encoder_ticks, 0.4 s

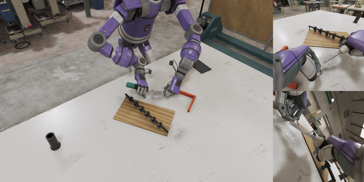R joints 87 67 -99 120 -13 -84 93, 496 -360 785, 32 -49 -81, 87 -18 46, 0, tips 35 64 103, 20 37 69, 5 36 68, -9 34 62. L joints 97 -4 -85 51 86 -47 27, 535 -207 774, -45 -33 -83, -81 54 22, 0, tips 19 -40 107, 20 -53 107, 7 -45 63, -10 -43 56. Torso joints 369. Base. Camera 1149 -800 1596, -61 39 -69, 53 85 1
3039,2808,919,3408,1903,1090,3107,0,35,64,103,20,37,69,5,36,68,-9,34,62,3156,2007,1085,2630,3021,1514,2358,0,19,-40,107,20,-53,107,7,-45,63,-10,-43,56,369,0,0,2048

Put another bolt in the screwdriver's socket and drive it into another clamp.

3041,2813,920,3413,1906,1091,3105,0,34,64,102,21,46,57,6,43,58,-10,44,54,3153,2012,1088,2630,3022,1514,2350,0,19,-46,104,20,-47,103,7,-45,63,-10,-43,56,369,0,0,2048
